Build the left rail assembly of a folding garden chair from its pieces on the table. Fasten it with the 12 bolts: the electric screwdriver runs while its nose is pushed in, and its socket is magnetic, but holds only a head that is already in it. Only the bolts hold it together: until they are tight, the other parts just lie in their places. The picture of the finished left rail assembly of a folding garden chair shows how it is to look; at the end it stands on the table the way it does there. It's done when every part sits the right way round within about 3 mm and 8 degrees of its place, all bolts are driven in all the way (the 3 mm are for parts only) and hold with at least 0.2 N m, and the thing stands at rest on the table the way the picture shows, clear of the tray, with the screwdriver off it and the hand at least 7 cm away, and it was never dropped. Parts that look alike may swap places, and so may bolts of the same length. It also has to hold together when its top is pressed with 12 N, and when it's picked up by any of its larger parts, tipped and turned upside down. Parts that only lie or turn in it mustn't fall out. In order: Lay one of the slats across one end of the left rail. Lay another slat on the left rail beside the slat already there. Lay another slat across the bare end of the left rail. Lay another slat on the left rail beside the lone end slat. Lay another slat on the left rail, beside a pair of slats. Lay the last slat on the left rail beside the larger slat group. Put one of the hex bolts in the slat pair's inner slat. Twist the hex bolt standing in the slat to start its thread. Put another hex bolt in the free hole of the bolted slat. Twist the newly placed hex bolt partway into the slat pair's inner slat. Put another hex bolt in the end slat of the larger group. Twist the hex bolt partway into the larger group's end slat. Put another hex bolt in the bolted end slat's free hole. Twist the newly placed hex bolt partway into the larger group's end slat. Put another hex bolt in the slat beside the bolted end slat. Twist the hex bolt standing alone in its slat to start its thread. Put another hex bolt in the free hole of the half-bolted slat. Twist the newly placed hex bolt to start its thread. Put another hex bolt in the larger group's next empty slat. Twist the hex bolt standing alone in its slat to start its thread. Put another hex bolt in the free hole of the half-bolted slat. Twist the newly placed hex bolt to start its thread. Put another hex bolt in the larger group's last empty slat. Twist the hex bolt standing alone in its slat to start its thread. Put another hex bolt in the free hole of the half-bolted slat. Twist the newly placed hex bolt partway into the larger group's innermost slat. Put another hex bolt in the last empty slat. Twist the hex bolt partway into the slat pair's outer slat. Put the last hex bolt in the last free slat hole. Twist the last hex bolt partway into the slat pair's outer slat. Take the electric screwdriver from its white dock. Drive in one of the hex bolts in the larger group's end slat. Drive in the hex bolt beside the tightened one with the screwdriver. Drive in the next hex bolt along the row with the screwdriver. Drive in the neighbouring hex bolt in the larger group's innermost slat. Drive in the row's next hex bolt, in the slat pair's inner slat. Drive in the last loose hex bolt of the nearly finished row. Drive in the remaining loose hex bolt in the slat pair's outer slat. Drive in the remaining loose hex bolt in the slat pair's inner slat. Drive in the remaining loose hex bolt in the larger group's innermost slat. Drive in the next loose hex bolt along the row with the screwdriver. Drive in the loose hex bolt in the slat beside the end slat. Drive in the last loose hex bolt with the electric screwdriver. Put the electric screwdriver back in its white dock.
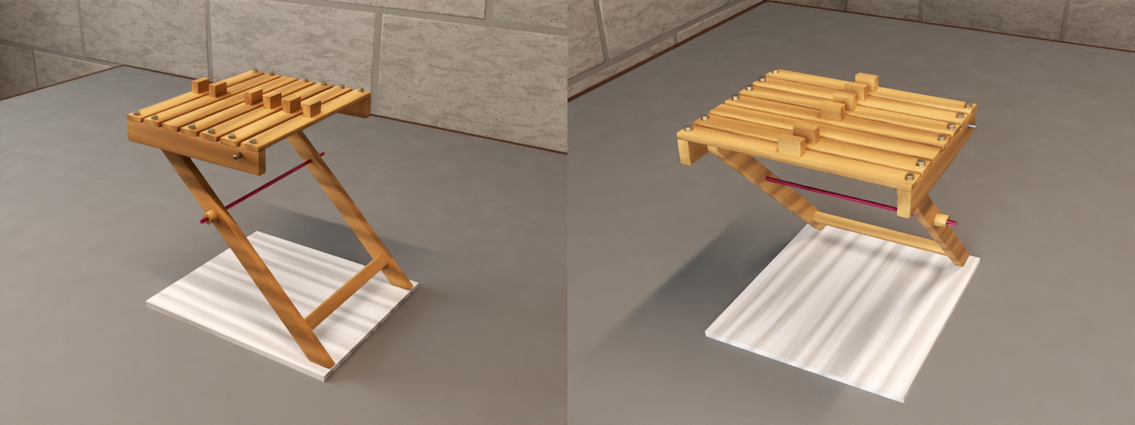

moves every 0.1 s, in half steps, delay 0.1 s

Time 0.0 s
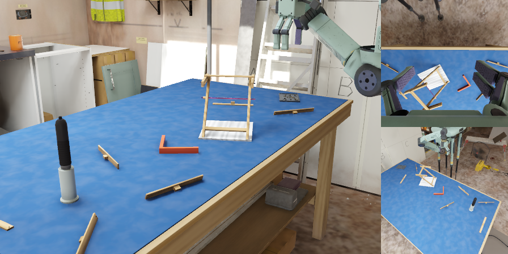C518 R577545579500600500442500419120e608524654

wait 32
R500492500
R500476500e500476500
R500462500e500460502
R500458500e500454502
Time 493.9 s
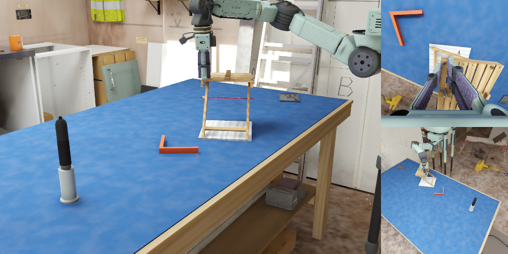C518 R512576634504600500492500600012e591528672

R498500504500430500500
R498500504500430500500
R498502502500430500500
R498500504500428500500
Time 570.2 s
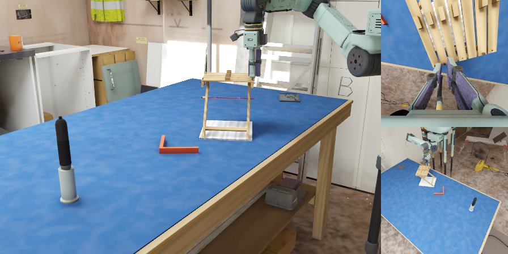C518 R558574633503600498541501591012e625518692

R522484550502484500497e520548534
R532488572502476500500
R538492586502472500500
R545496594500468500500e578522532
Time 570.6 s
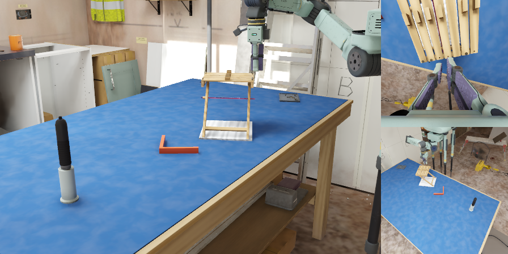C518 R563570645503600499528500596011e634528701

R547502596500466500500
R543508594502466500500
R538514590502468500500e570524516
R538520592500468500500e582500506
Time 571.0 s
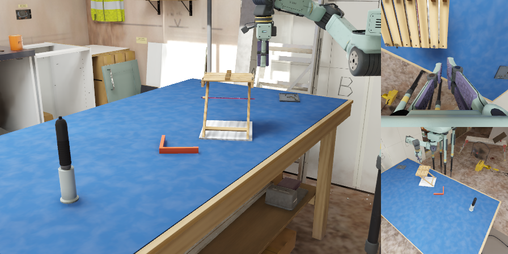C518 R572571665502600499504501600011e650534706

R544524590500468500500e582502502
R544532590502468500500e580502498
R540540588502470500500e570516500
R540542590502470500500
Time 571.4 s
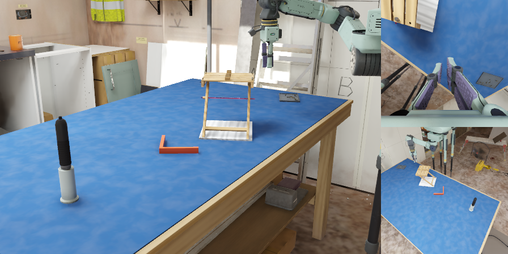C518 R581577684502600500481501598011e667535706

R538542586500470500500e560516496
R540544588500468500500e558510492
R540544588502468500500
R538542586500470500500
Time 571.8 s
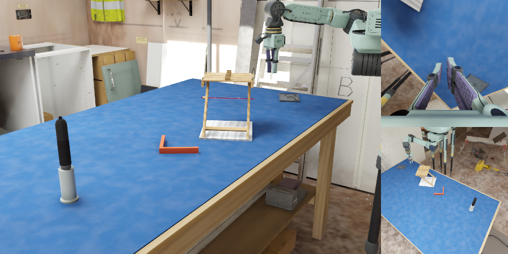C518 R590586702502600500459501591011e679541705

R536538584500470500500
R534540584502470502500
R536544588502470502500
R536546590500470500500
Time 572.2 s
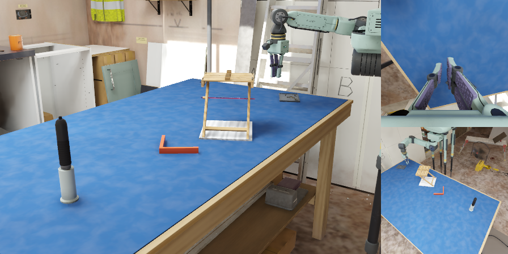C518 R597594718501600500443501582011e684547705

R536544590500468500500
R534546588502468500500
R534546588502470500500
R536546590502470500500
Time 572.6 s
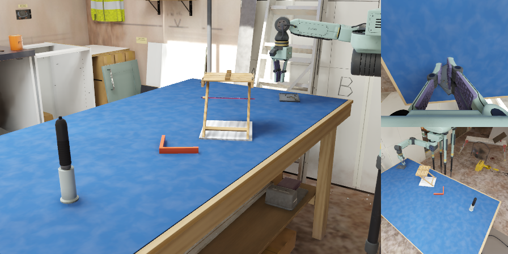C518 R605605739501600500424501565011e688555705

R541546594502470502500
R540546592500470502500
R538544586500470500500
R530538576502472500500
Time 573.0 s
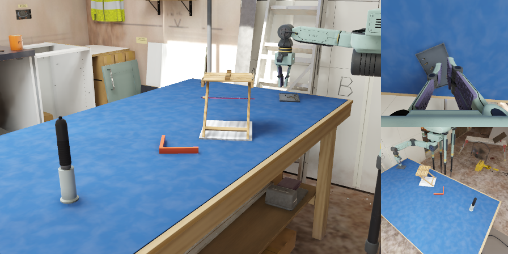C518 R614614759500600499412501547011e686560706

R524530566502476500500
R518522550502482500500
R512516534502488500500
R504508516
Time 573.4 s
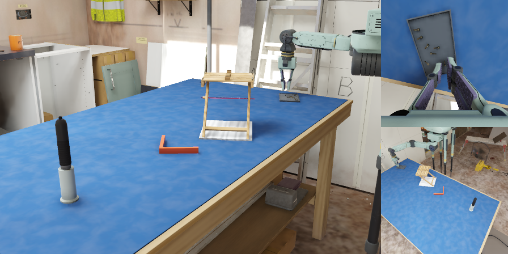C518 R620621771500600499405501532011e682563707

hold
hold
hold
hold
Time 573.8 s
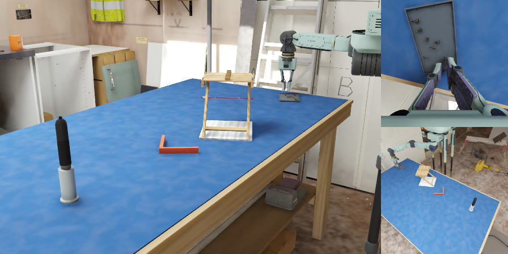C518 R620621772500600499405501531011e682563707

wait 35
R500502500500498500500
R498508496500496500500
R496514492500492502500
R496518488502490502500
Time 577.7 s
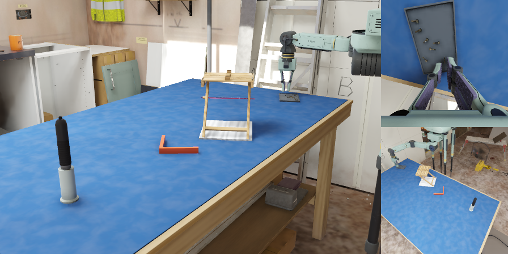C518 R619623771500600500404500528011e683564707

R498518490502492500500
R498516494500496500500
R498514498
R498510500
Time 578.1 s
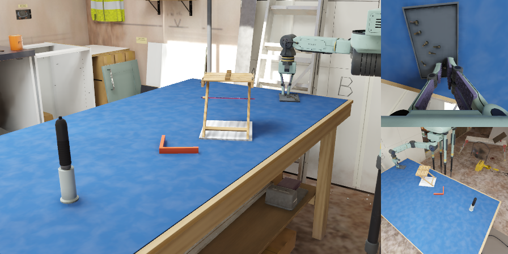C518 R619626770500600500403500525011e684565707

R500506500
R500504500
R500504500
hold
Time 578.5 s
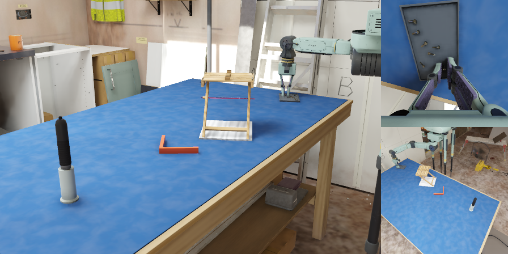C518 R619627770500600500403500525011e684566707

R500502500500500500489
hold
hold
hold
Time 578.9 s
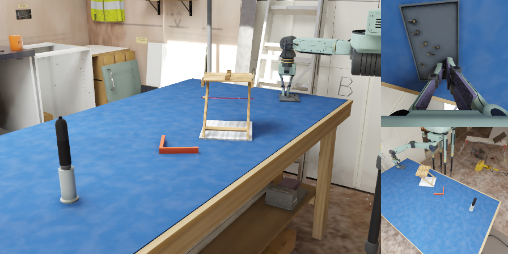C518 R619628770500600500403500525007e684566707

R500502500
hold
R500504500
hold
R500502500
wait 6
Re498468500
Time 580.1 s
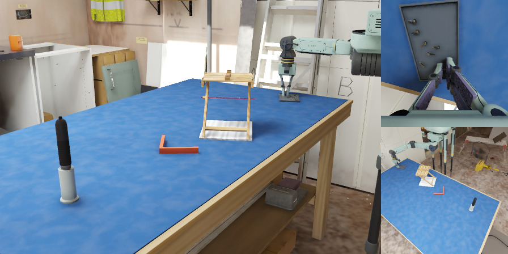C518 R619628770500600500403500525006e684566707

hold
hold
R500508500
hold
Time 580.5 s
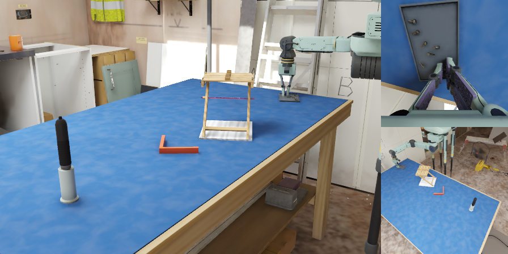C518 R619628770500600500403500525006e684562707

hold
R500506500
R500502500
R498496498
R498488498
R490476490500504500500
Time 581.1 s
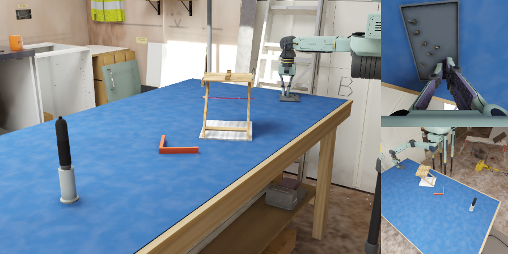C518 R619627770500600500403500525006e684561707

R480468478500508500500
R468466460500514498500
R458464444500520498500
R446458432498524500500
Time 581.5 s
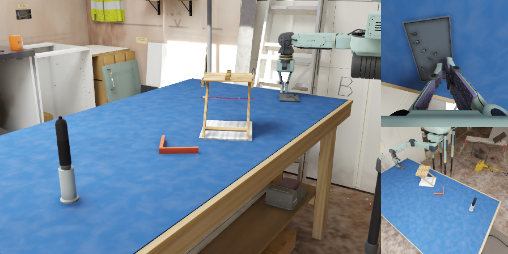C518 R614621764500600500405500532006e684557706

R438454428498526500500
R436454430498526500500
R438456428498526500500
R442458430500526500500
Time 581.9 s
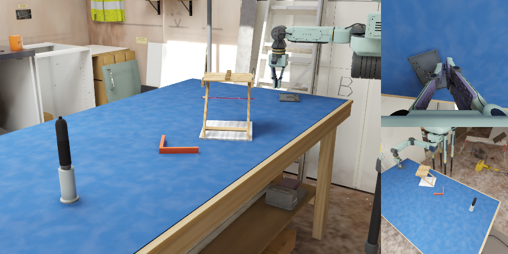C518 R601611749501600500413501549006e680550707

R440456430500528502500
R440454430498528502500
R436454424498528500500
R438456424498526500500
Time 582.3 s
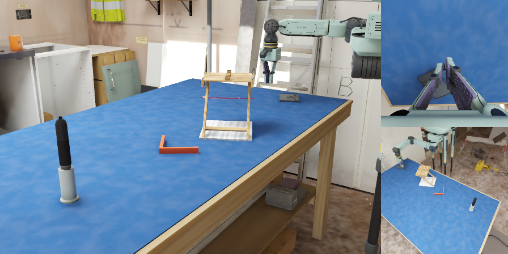C518 R590603736500600500423500564006e675546707

R442456426500526500500
R442458428500526500500
R442460428498526500500
R440460424498528500500
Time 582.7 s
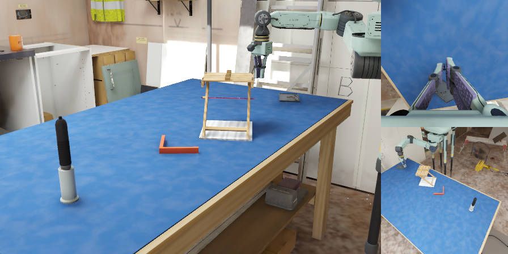C518 R575592718501600500439500579006e663537706

R440458424500528500500
R438456424500526500500
R436456428500526502500e436484490
R438456428498528502500e432498492
